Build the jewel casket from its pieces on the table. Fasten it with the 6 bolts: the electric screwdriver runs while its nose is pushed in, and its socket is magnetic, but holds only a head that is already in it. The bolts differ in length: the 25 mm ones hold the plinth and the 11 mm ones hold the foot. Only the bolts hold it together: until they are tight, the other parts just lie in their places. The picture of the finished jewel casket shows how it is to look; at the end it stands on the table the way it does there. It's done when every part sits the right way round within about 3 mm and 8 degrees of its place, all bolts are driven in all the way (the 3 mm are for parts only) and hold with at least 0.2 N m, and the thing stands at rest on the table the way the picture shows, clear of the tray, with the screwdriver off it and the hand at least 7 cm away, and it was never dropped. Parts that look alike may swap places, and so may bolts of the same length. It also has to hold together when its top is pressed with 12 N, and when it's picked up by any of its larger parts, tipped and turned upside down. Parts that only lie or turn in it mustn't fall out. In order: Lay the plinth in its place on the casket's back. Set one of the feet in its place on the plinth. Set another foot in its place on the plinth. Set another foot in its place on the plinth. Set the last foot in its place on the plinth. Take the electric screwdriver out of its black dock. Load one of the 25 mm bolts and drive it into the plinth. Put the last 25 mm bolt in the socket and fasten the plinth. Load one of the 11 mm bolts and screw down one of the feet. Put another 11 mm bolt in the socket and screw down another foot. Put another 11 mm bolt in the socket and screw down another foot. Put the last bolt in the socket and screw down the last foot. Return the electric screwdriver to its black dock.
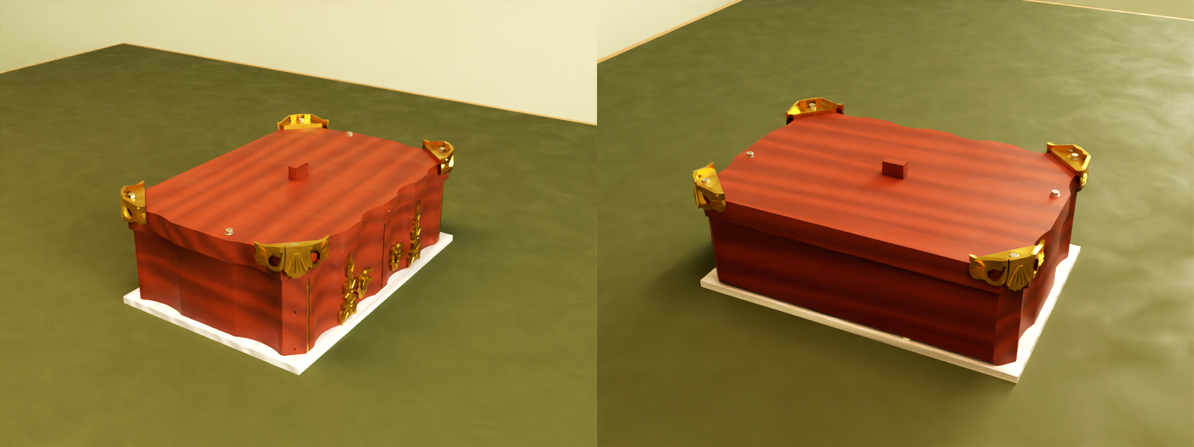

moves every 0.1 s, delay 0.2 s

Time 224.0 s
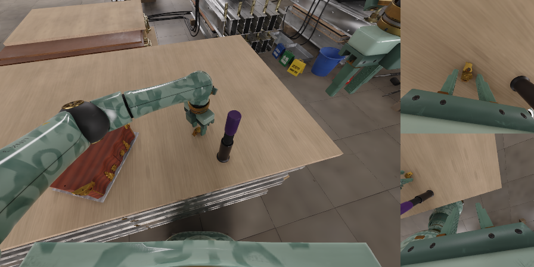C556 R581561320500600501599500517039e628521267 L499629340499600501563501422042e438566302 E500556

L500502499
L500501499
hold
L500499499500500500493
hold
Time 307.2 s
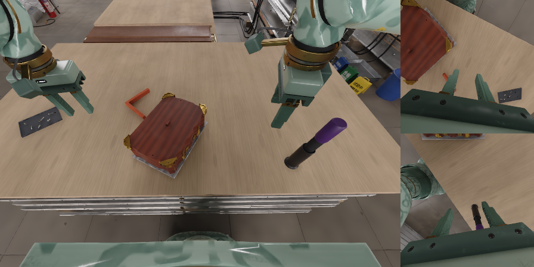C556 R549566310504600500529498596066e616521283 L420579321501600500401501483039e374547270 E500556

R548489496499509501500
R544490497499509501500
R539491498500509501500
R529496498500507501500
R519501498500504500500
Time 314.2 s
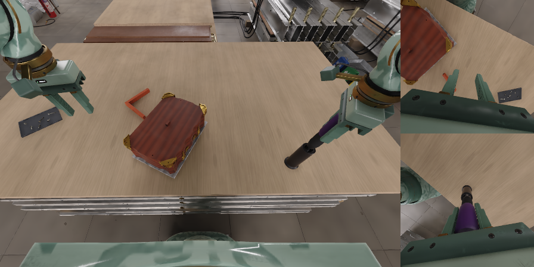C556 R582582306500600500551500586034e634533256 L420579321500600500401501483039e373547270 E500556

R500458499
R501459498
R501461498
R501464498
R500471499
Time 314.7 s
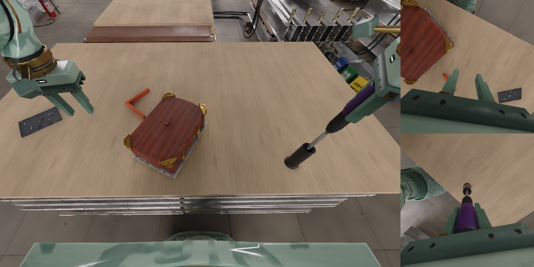C556 R582561306500600500551500586034e633526258 L420579321500600500401501483039e374547270 E500556

R499479500e496479498
R500488500
R500494500
hold
hold
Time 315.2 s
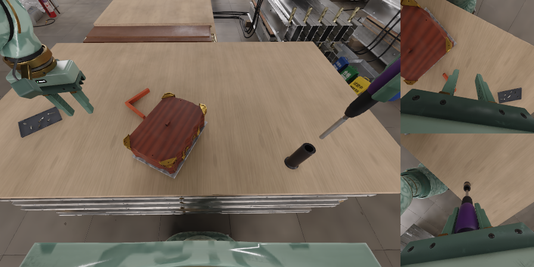C556 R582548306500600500551500586034e631517258 L420579321501600500401501483039e374547270 E500556

hold
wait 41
B500504500
B500511500
B500519500
B500528500
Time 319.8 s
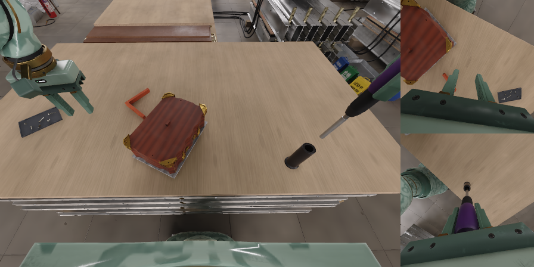C556 R582548306500600500551500586034e630517258 L420579321500600500401500483039e373547270 E500556

R498498499 B500535500
B500541500
B500547500
B500552500
B500555500
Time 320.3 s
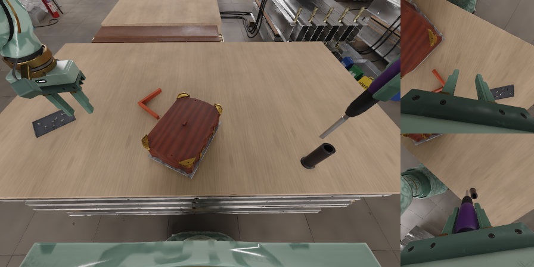C556 R582548306500600500551500586034e628517258 L420579321500600500401500483039e370547270 E500556

B500558500
B500559500
B500559500
B500557500
B500555500
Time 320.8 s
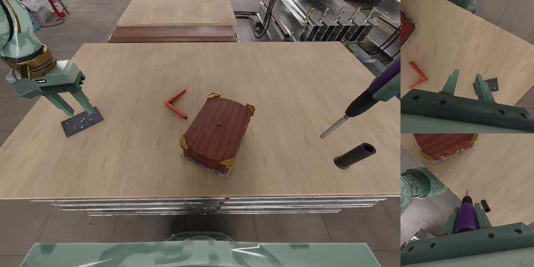C556 R582548306500600500551500586034e631517258 L420579321500600500401500483039e373547270 E500556

B500550500
B500545500
B500539500
B500532500
B500525500
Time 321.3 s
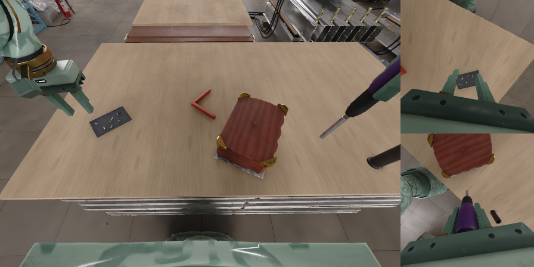C556 R583547306500600500551500586034e629517258 L420579321501600500401501483039e372547270 E500556

B500517500
B500508500
hold
hold
hold
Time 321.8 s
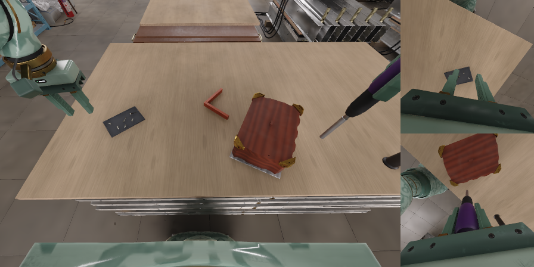C556 R583547306500600500551500586034e631517258 L421579321501600500401501483039e374547270 E500556

hold
hold
hold
hold
hold
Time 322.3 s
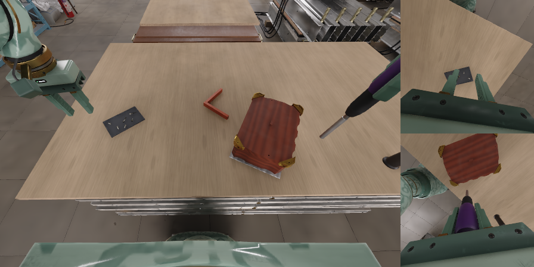C556 R582548306500600500551500586034e631517258 L420579321501600500401501483039e374547270 E500556

hold
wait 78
L500502503500496500493
L502509513500485500500
L505515522500474500493
L505520528500467500500
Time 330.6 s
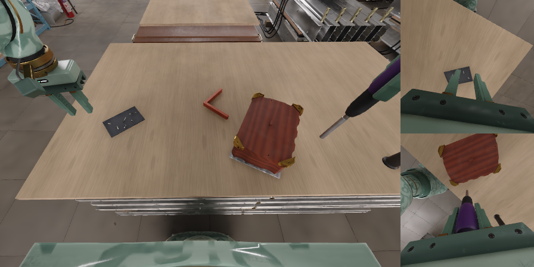C556 R582547306500600500551500586034e631517258 L420580322500600500403500477032e374547271 E500556

L505522530501463500493
L505522531501462500500
L506523532501461500494
L505523532501461501500
L505523532501461501500
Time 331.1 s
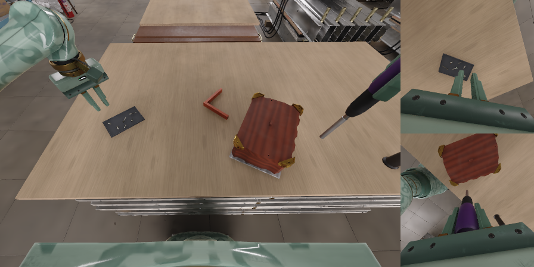C556 R582547306500600500551500586034e631517258 L423592338501600500437500422012e381551280 E500556

L505523532501461500500e524511518
L505523531501461500500
L506522530501462500500
L506521529501462500500
L507522529501463501500
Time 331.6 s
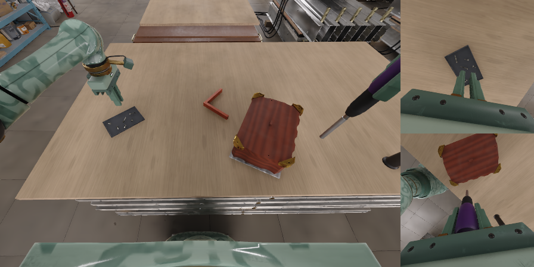C556 R582548306500600500551500586034e631517258 L427606358500600499513499401012e397557292 E500556

L506522525501468501500
L504519515502478500500
L502515505502488500500
L500511500501494500500
L499507499
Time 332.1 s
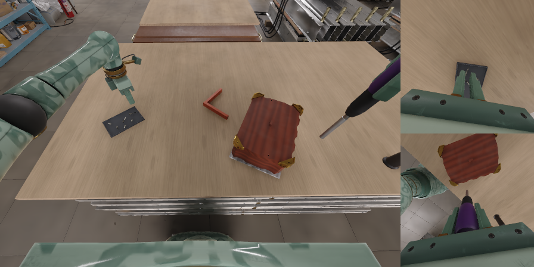C556 R582548306500600500551500586034e631517258 L429617368500600500559500419012e410559298 E500556

L500504499501499500500
hold
L500500499500499500500
hold
hold
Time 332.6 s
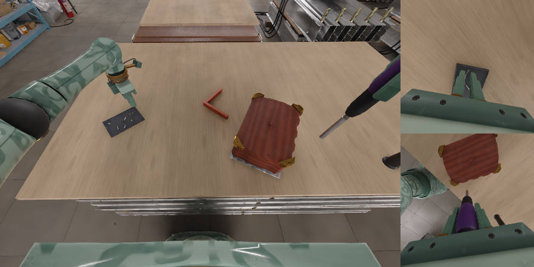C556 R582548306500600500551500586034e631517258 L429620368500600500561500421012e409560298 E500556

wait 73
L499501499500502500500
L497505497500508500500
L495509495500512500500
L495511495500514500500
L496511496501513500500
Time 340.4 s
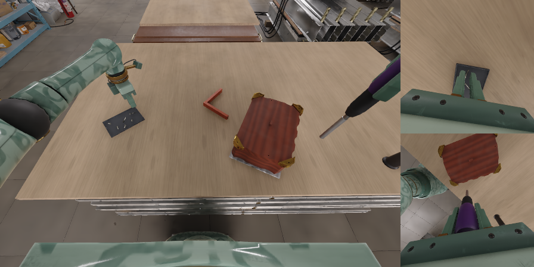C556 R582548306500600500551500586034e631517258 L428621367500600500557500418012e409561297 E500556

L497511496501511500500
L498510497500508500500
hold
L500501499
hold
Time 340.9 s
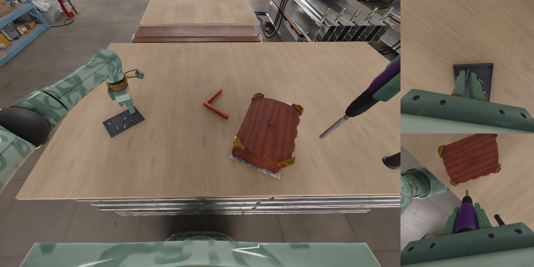C556 R582548306500600500551500586034e631517258 L427627365500600500537500407012e408564295 E500556

hold
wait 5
L500500500
L499501500
L499502499
L500503498
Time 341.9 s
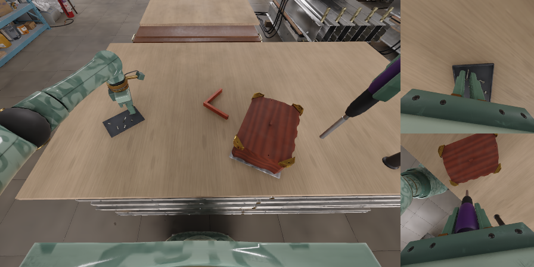C556 R582548306500600500551500586034e631517258 L426628365500600500538500407012e408564295 E500556

L500503499
L499502500
L499502500
L499502499
L499502499
